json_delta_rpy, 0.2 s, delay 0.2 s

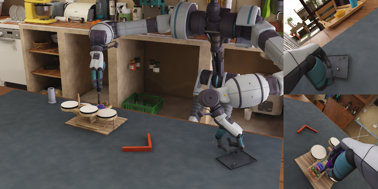R 627 -457 955, -1 -1 -100, 94 34 -1, 25, tips 22 36 152, 34 81 154, 9 82 154. L 725 268 787, 4 2 -100, -6 -100 -2, 0, tips 24 -45 133, 27 -72 136, 8 -54 93. Base. Camera 2017 472 1547, -84 -41 -37, -44 90 0

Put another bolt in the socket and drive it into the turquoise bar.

{"right": {"position": {"x": -1.8, "y": 0.3, "z": -0.9}, "grip": 0.09}}
